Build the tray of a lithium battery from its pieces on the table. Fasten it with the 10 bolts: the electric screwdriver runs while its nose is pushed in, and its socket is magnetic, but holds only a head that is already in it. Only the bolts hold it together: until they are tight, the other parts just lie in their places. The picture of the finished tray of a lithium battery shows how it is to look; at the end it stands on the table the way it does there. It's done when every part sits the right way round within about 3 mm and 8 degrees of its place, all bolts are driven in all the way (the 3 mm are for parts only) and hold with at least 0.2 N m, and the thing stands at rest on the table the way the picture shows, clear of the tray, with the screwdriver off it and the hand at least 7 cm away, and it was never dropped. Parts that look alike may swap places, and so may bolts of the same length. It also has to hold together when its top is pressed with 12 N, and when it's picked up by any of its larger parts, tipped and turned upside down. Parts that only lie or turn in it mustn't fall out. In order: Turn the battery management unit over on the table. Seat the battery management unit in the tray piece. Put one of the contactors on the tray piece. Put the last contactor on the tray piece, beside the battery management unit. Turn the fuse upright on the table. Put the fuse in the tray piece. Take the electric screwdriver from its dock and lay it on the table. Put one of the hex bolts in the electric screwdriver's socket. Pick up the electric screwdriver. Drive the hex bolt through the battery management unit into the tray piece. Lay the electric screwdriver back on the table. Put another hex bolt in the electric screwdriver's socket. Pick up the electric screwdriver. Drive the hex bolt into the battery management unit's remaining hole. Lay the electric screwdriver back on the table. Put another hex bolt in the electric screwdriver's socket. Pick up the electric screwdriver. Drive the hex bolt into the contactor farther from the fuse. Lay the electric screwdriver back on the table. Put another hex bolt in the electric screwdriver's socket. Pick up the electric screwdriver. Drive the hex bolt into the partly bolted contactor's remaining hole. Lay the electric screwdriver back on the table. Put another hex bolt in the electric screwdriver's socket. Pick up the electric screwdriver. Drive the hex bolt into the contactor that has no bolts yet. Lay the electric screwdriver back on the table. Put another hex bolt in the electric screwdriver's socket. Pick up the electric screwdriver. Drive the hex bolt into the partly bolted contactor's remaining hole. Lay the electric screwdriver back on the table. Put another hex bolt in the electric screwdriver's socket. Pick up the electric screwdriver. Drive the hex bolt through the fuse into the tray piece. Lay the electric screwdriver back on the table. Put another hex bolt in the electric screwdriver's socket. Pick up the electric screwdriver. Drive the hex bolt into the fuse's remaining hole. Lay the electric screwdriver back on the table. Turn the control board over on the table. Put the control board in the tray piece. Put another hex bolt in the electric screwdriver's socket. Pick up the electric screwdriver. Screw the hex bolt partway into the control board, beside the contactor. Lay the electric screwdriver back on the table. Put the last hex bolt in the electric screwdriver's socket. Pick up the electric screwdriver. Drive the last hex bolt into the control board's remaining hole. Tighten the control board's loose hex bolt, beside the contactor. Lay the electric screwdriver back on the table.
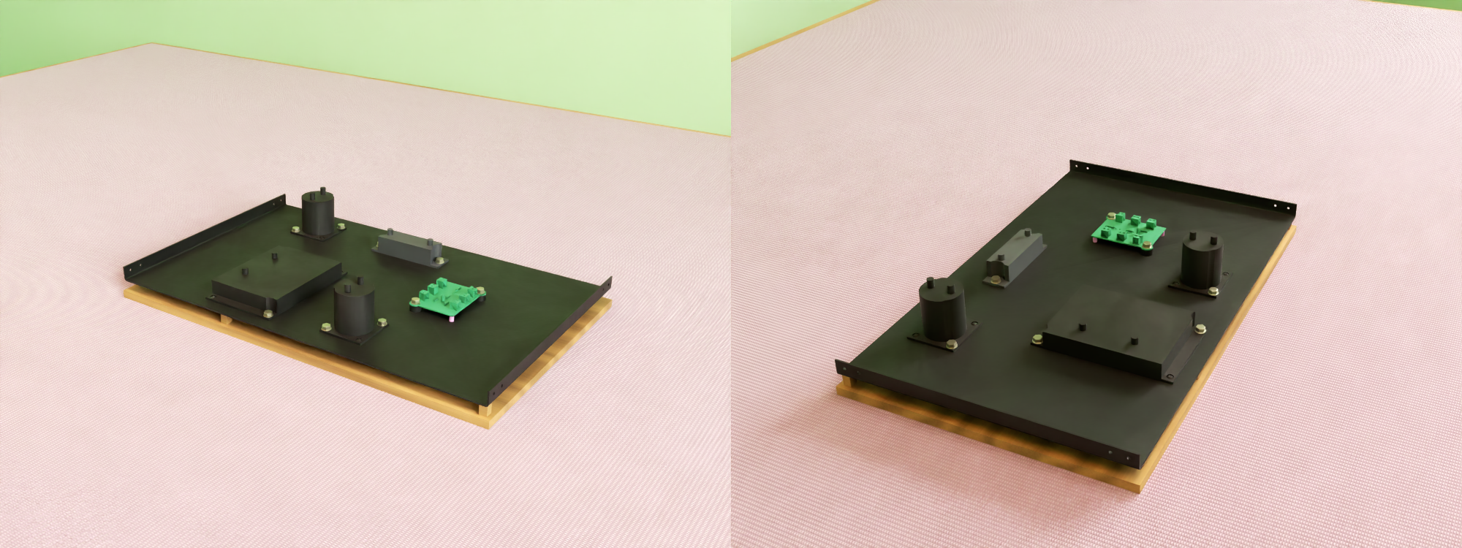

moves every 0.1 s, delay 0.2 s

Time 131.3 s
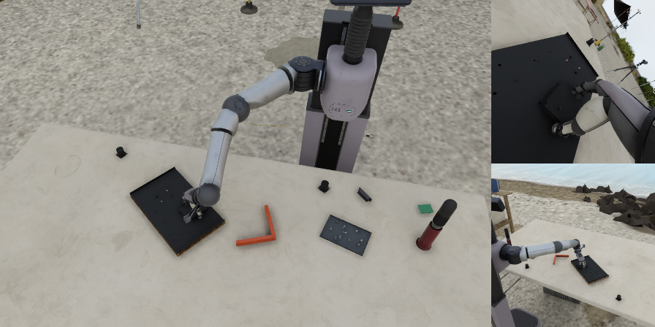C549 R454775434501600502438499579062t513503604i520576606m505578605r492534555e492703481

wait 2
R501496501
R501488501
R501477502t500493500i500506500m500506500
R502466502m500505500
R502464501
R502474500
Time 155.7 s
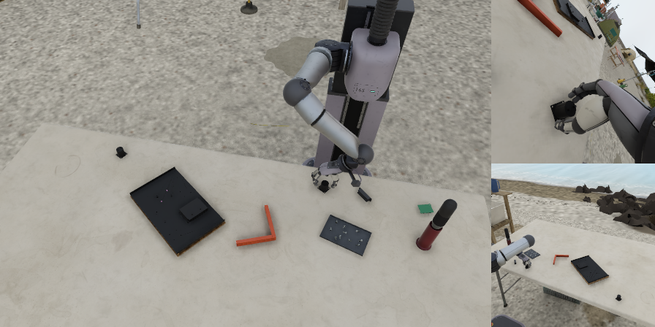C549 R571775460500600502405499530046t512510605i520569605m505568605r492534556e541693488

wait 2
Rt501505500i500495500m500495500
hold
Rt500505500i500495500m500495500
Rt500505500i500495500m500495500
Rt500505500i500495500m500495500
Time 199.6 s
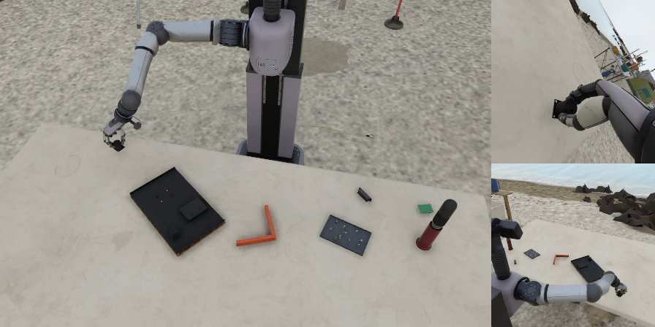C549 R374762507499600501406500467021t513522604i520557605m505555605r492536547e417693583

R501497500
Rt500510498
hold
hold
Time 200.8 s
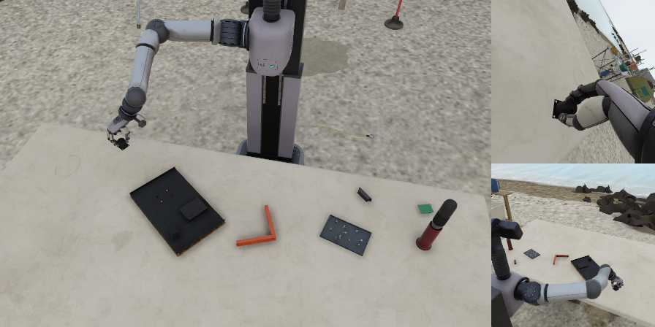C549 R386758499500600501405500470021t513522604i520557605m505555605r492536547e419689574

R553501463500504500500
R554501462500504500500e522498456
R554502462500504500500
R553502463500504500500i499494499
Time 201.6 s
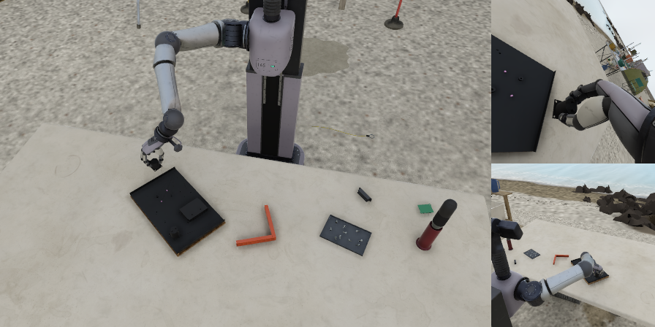C549 R421759473499600501402500480021t512522604i520556606m505554605r492536547e436687545

R552499464499504500500
R548499469499504500500
R532499481
hold
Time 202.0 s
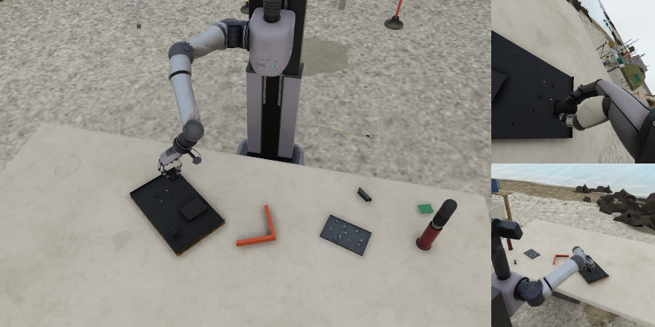C549 R439759460499600501401500485021t512522604i520556605m505554605r492536547e450690532

R504498499500500500500
R501498500
hold
hold
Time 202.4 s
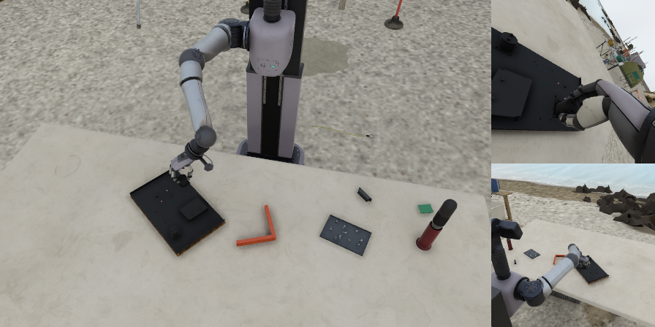C549 R444759456499600501401500486021t512522604i520556605m505554605r492536547e454691530

R501499501
hold
hold
hold
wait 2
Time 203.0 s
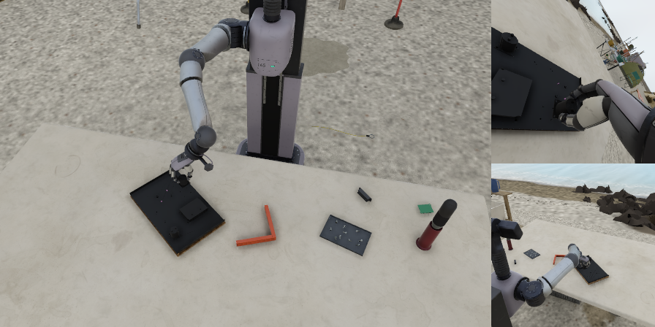C549 R444759456500600501401500486021t512522604i520556605m505554605r492536547e454691530

hold
hold
hold
hold
hold
hold
Rm501496499
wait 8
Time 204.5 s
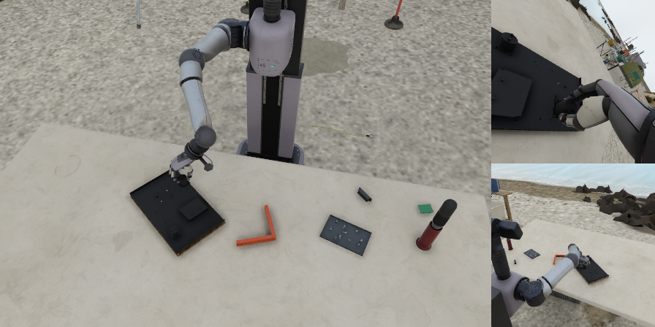C549 R444759456500600501401500486021t512522604i520556605m506555605r492536547e454691530

hold
hold
hold
hold
Rm499495498
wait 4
R500506500
R500516500
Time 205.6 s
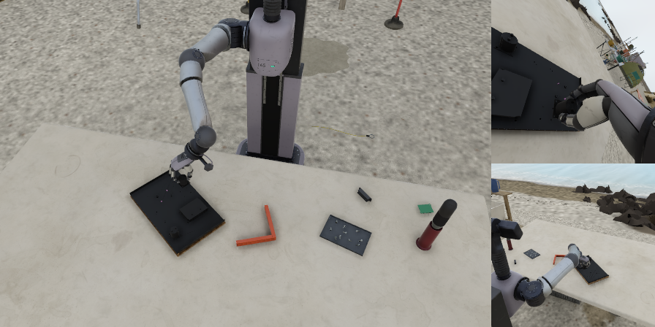C549 R444759456500600501401500486021t512522604i520556605m505554605r492536547e454691530

R499525500500501500500
R499529500
R499523501
R500513501
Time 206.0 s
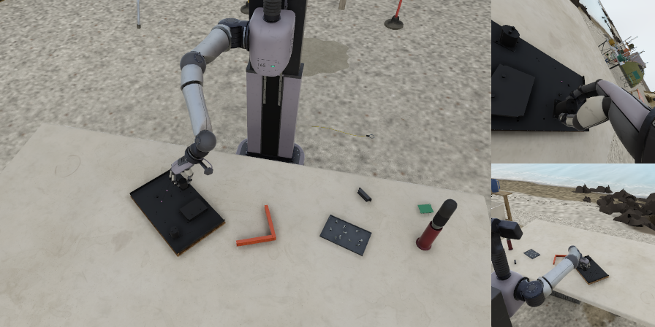C549 R444766456500600501401500487021t512522604i520556605m505554605r492536547e455696529

hold
hold
hold
hold
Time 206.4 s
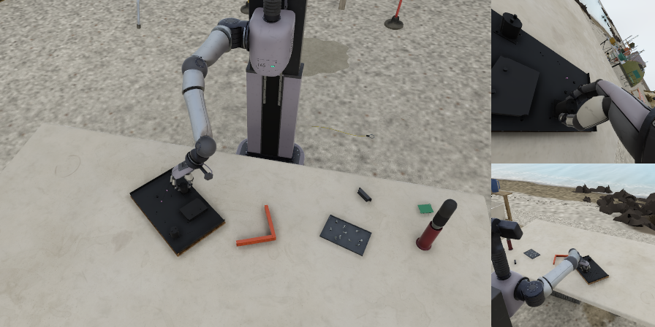C549 R443770456500600501401500487021t512522604i520556605m505554605r492536547e456698528

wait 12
R501500501
R502503501
R502504500
R502503500
hold
hold
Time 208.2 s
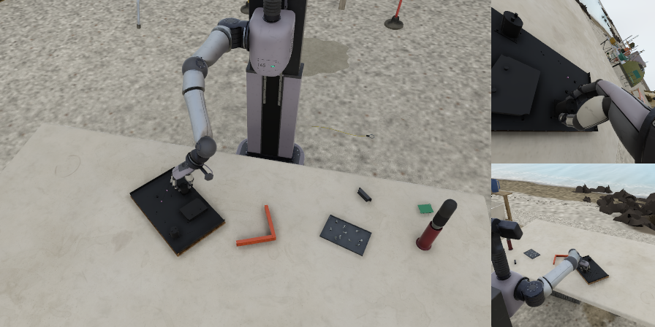C549 R444771456500600501401500487021t512522604i520556605m505554605r492536547e456699528

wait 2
R501499501
hold
R501500501
R502500501
R502502501
R502502500
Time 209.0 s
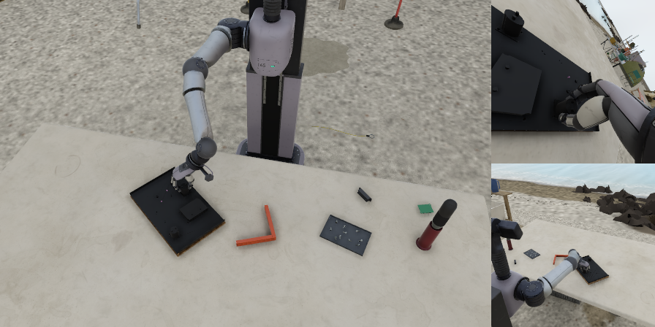C549 R444771456500600501401500487021t512522604i520556605m505554605r492536547e456699528

R502503500
R502502500
R501499501
R501498501
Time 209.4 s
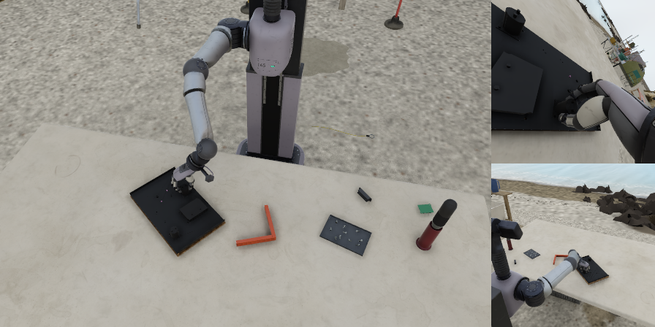C549 R444772456500600501401500487021t512522604i520556605m505554605r492536547e457700528

hold
hold
hold
hold
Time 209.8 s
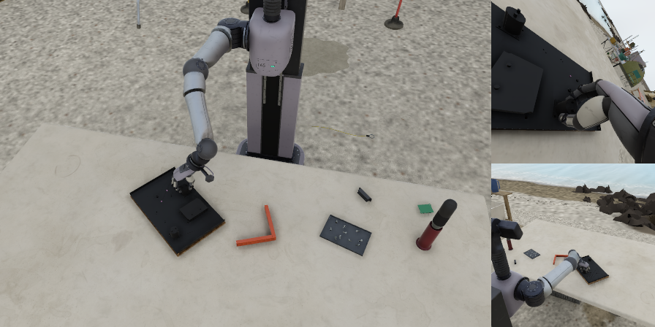C549 R444772456500600501401500487021t512522604i520556605m505554605r492536547e456700528

hold
Rt502510498
R502499500
hold
R502499500500498500500t501510498
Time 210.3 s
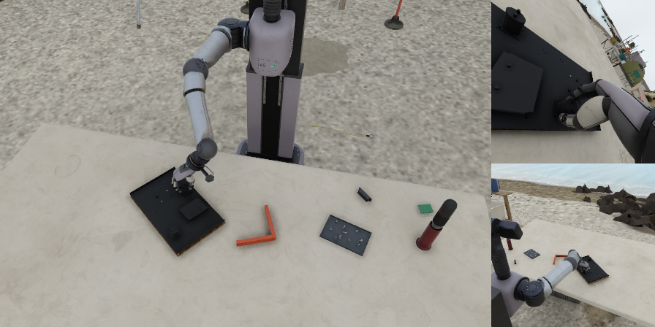C549 R444772456500600501401500487021t513522605i520556605m505554605r492536547e456699528

R502499501500495500500
R503499501500497500500
R503499501500502500500
R503499501500506500500t500509498
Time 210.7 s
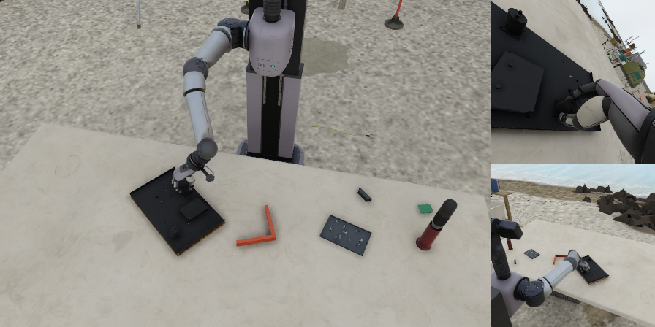C549 R444772456499600501401500484021t513522605i520557605m505554605r492536547e456699528

R502500501500508500500
R502500501500504500500
R501500502500498500500
R501499502500494500500t499509498
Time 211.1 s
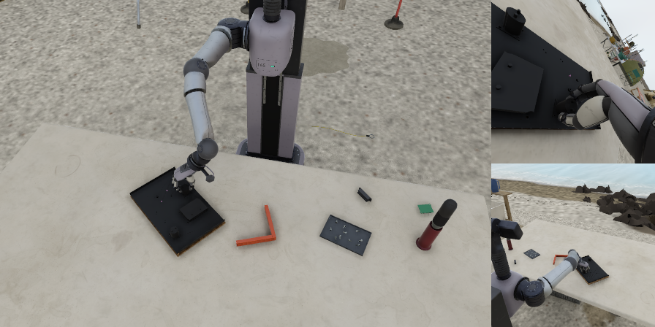C549 R445772456500600501400500490021t513522605i520557605m505554605r492536547e458700527

R500499501500492500500
R500500501500496500500
R501500501500502500500
R501500501500506500500
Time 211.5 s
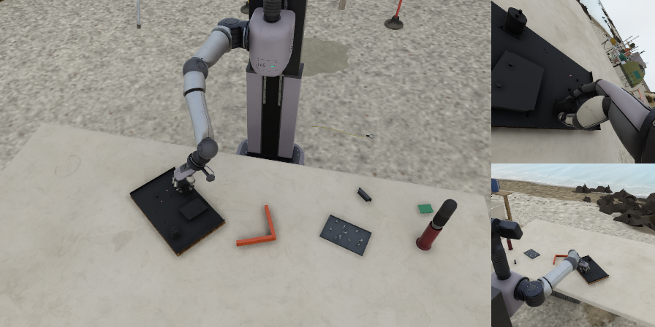C549 R445772456500600501401500485021t514522605i520557605m505554605r492536547e456699528

R501500500500508500500
R501500500500504500500
R502500500500499500500
R502500500500496500500
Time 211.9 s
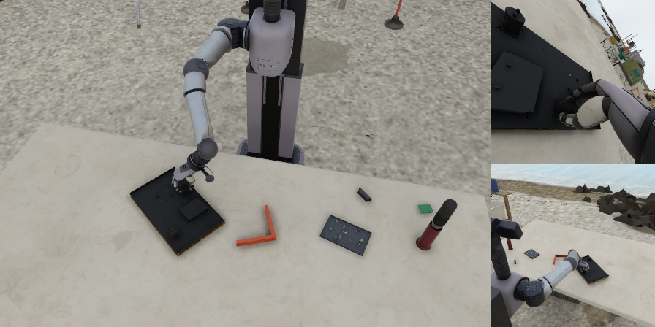C549 R445772456500600501400500490021t513522605i520557605m505554605r492536547e458700527

R502499501
Rm501496499
hold
hold
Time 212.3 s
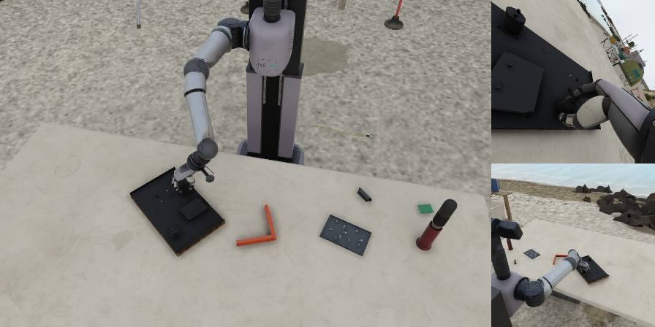C549 R445772456500600501401500487021t513522605i520557605m505554605r492536547e457699528

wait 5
R502498501t499509498
Rt499505498i500497499m500498499
Rt500501500i500499500m500499500
Rt500498500i500501500m500501500
Rt500497500i500502500m500503500
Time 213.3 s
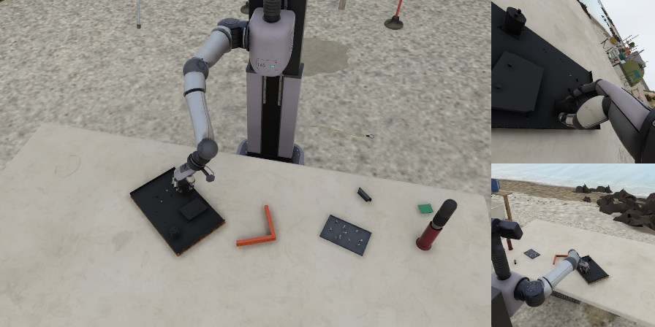C549 R445772456500600502401500487022t513522604i520558605m506555605r492536547e457699528

Rt500497500i500503500
hold
Ri500501500m500503500r500499502
Ri500499500m500502500r500499504
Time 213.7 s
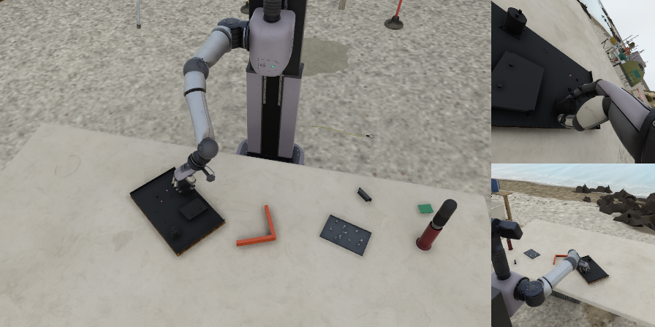C549 R445772456500600501401500487028t513519605i520561605m506558605r492536547e457699528

Rt500497500i500501500m500504500r500499504
Rt500498500r500499505
Ri500502500r500499504
Rr500499504
hold
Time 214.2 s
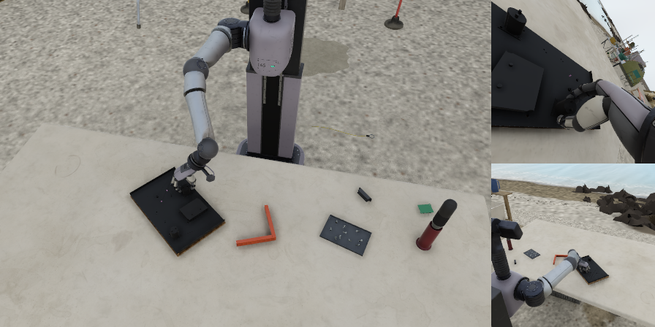C549 R445772456500600501401500487032t513517605i520561605m506562605r492535552e457699528

hold
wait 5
R500497501
R500489500
R500479500t500495500i500505500m500504500
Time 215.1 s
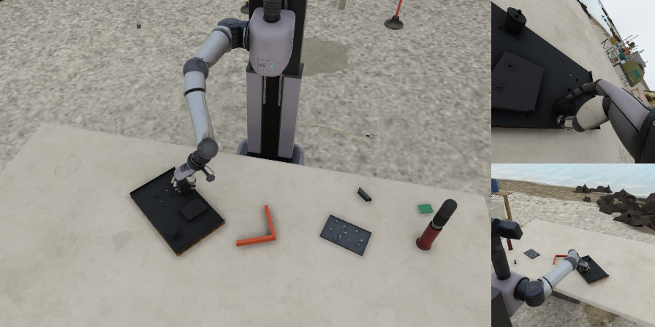C549 R445772456500600501401500487033t513517605i520562605m506562605r492534555e456699528

R501468501t500493500i500507500m500506500
R501463503
R500472503i500503500
R500485502
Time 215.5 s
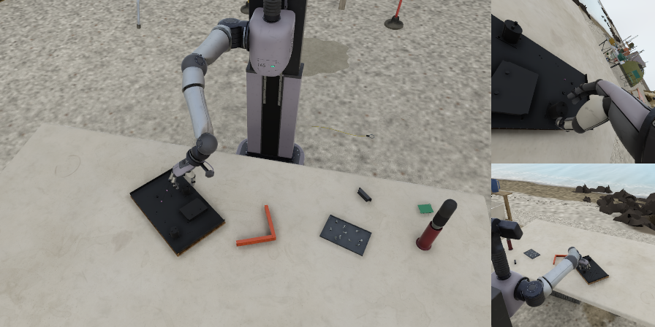C549 R445765456500600501401500487042t513512605i520567605m506567605r492534555e455696529

hold
R501498501
hold
hold
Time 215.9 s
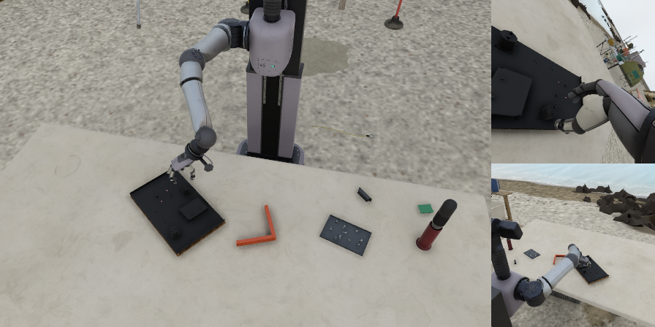C549 R444759457500600501401500487046t513510605i520569605m506568605r492534555e454692530

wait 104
R501502500500501500500
R501512499500506500500
R502522497500510500500
R503526497500511501500
R503524498500509501500
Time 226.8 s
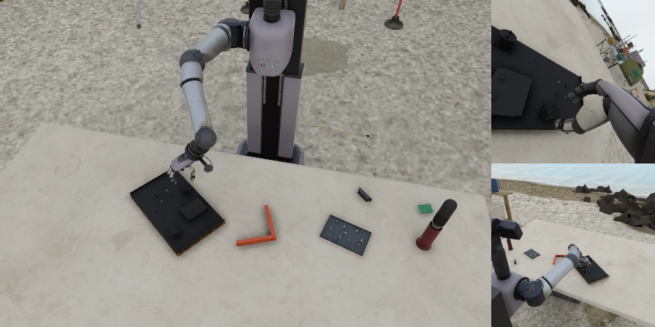C549 R444762456500600502400500491046t513510605i520569605m506568605r492534555e456695528

R502519500500506500500
R501515500499504500500
hold
hold
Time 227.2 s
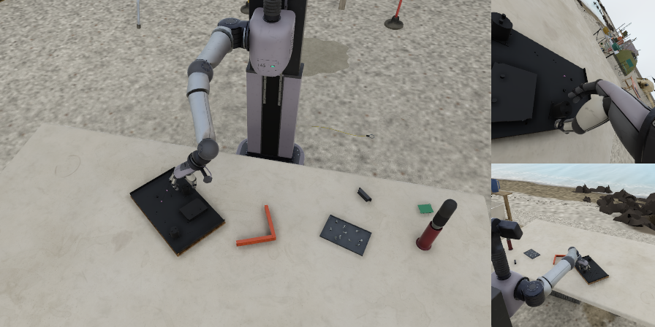C549 R445770455500600502400500501046t513510605i520569605m506568605r492534555e461702526

R501500501
hold
hold
hold
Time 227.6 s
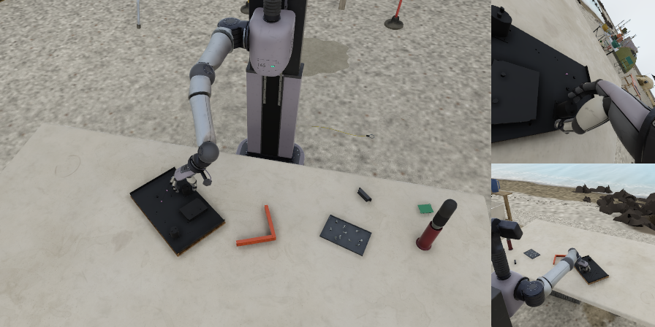C549 R445772455500600501400500502046t513510605i520569605m506568605r492534555e462703526

Rt500502500i500498500m500498500
Rt500506500i500495500m500495500
Ri500495500
Rt500505500i500495500m500495500
Rt500505500i500495500m500495500
Rt500504500i500495500m500495500
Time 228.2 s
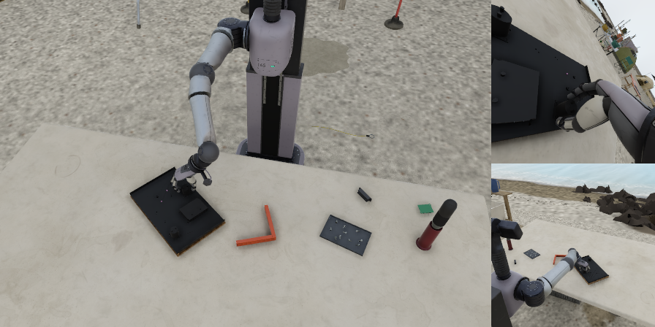C549 R445772455500600501400500502036t513515605i520564605m506563605r492534555e462703526

Rt500505500i500495500m500495500
Rt500505500i500495500m500495500
Rt500505500i500495500m500495500
Rt500503500i500495500m500495500
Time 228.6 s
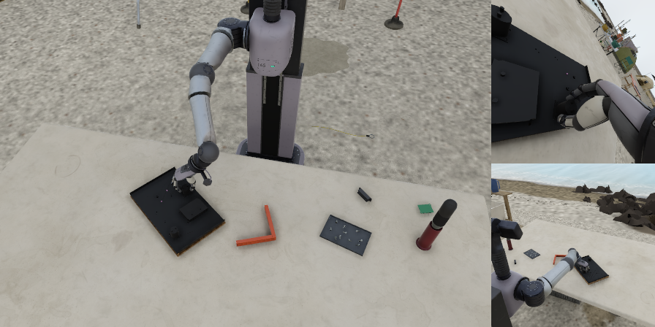C549 R445772455500600501400500502025t513520605i520558605m506557605r492534555e462703526

Rt500503499i500499500m500499499
Rt500508498i499498499m499497498r500500499
Rt501512497i499497499m499496498r500500497
hold
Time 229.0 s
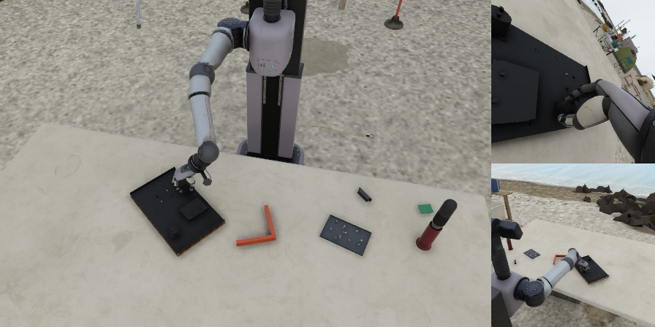C549 R445772455500600501400500502023t513521605i520556606m506556605r492534555e462703526

Ri499495498m500495498
Rm500494498r500500498
Rr500500498
Rt500510497i500495499r500500498
